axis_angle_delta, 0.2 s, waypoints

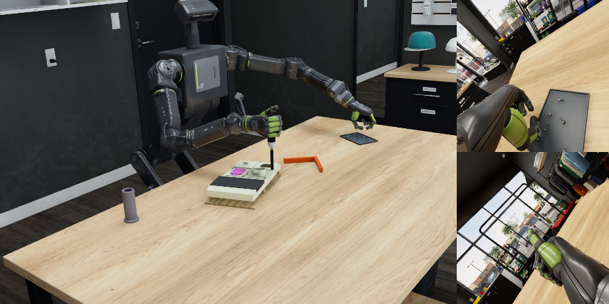R 699 -242 235, 80 60 8, 59 -80 9, 0, tips 65 95 80, 22 31 67, 5 28 63, -11 27 62, -28 39 71. L 694 362 30, 14 0 -99, -92 -36 -13, 3, tips 17 -34 106, 18 -60 108, 6 -44 74, -10 -40 66, -21 -39 60. Base. Camera 1712 -1724 731, -62 71 -32, 76 64 -6

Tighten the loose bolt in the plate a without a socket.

right position: 0.0 -0.1 -0.5; rotation: 0.90 0.12 -0.43 0.6; thumb: -0.1 0.0 0.0; index: 0.0 0.3 -0.5; middle: 0.0 0.5 -0.5; ring: 0.0 0.3 -0.5; little: 0.0 0.0 -0.1
left position: 0.0 0.0 0.0; gripper: 0.3; thumb: 0.0 0.0 0.0; index: 0.0 0.0 0.0; middle: 0.0 0.0 0.0; ring: 0.0 0.1 -0.1; little: 0.0 0.0 0.0
